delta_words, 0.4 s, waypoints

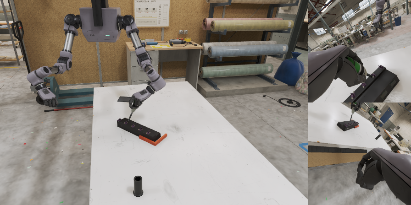R -663 686 1265, 0 100 0, 85 0 -52, 0, tips 15 41 108, 21 50 110, 5 43 70, -11 41 62, -27 38 56. L -116 655 1239, -34 94 1, 80 28 53, 27, tips 14 -25 124, 22 -67 125, 5 -67 125, -12 -43 56, -28 -40 51. Base. Camera 831, 1 45 89, 100 -2 0

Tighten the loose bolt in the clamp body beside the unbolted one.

R right 0 open 1t500502499i500498499m500501499r500500500l500500500 L left 19 up 8 near 5 tipaway 1 tipright 9 close 15t502470490i500516495m499516494r500501500l500501501 B500500500
